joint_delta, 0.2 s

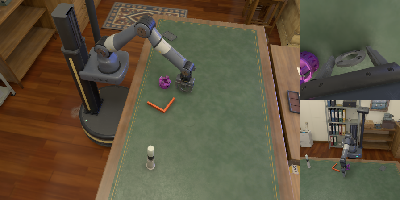R joints 12 55 68 8 58 84, 599 -88 26, 2 12 -99, 98 -18 -1, 85. Torso joints 430. Base. Camera 552 -1080 1205, -11 58 -80, 98 19 0

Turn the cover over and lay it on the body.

R432503495312507669500
